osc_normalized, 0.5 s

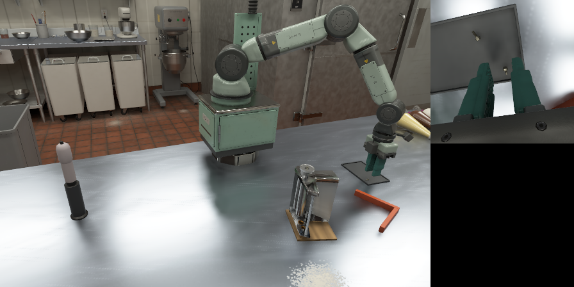R 346 381 43, -1 0 -100, 99 -11 -1, 24. Camera 975 -466 579, -84 32 -44, 35 94 1

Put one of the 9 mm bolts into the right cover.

[0.009, 0.005, -0.079, 0.000, 0.000, 0.000, 0.76]
